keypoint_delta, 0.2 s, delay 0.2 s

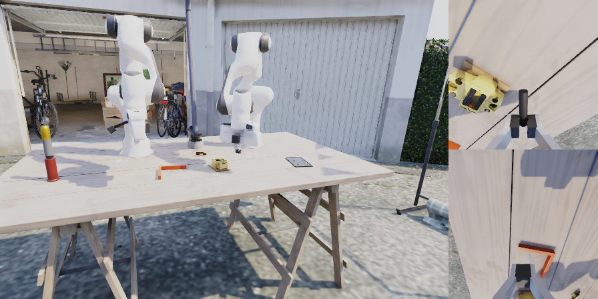R -355 279 1038, 0 100 -1, -42 0 91, 0. L 78 345 1193, -2 100 -3, 88 0 -47, 9. Camera 448, 1 28 96, 100 -2 0

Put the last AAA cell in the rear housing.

R500500500500500500500500500 L421504520470499495501499502
